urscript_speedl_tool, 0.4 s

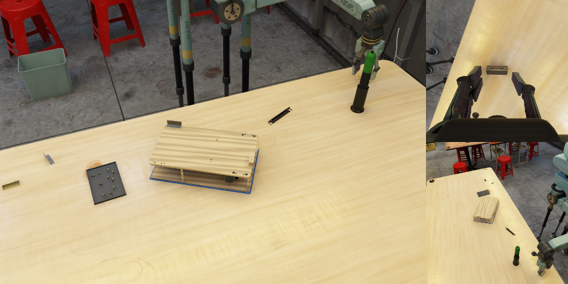R 563 910 1355, 11 99 11, 73 0 -69, 61. Base. Camera 1713, -2 68 73, 100 3 0

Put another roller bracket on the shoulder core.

speedl(in_tool([-0.011, 0.000, 0.021, -0.01, 0.00, 0.03]), a=5)
rq_move(126)
set_base([0.000, 0.000, 0.000])
